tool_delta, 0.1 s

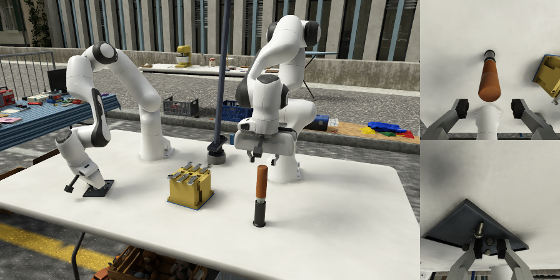R -527 670 1217, 20 95 25, -78 0 63, 20. L 181 430 960, 0 100 0, -93 0 36, 60. Camera 689, 0 35 94, 100 0 0

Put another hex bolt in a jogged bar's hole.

R500500500500500500480
